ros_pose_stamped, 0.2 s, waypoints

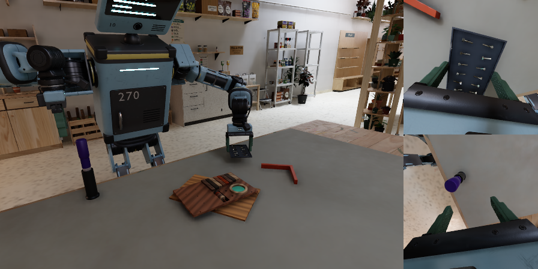R 338 -331 282, 0 0 -100, 100 -7 0, 85. L 389 360 59, 0 0 -100, -55 -83 0, 96. Base. Camera 1143 -336 472, -80 51 -31, 55 83 -3
right_pose: {position: {x: 0.3383, y: -0.3306, z: 0.2820}, orientation: {x: -0.732, y: -0.681, z: 0.001, w: 0.001}}
right_gripper: {position: 0.0852}
left_pose: {position: {x: 0.3895, y: 0.3604, z: 0.0595}, orientation: {x: -0.957, y: 0.289, z: 0.000, w: 0.002}}
left_gripper: {position: 0.0959}
base: {forward: 0.0000, left: 0.0000, turn_left: 0.000}

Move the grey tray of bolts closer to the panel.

right_pose: {position: {x: 0.3378, y: -0.3308, z: 0.2819}, orientation: {x: -0.732, y: -0.681, z: 0.001, w: 0.001}}
left_pose: {position: {x: 0.3823, y: 0.3510, z: 0.0532}, orientation: {x: -0.946, y: 0.325, z: 0.002, w: 0.001}}
left_gripper: {position: 0.0796}
base: {forward: 0.0000, left: 0.0001, turn_left: 0.000}
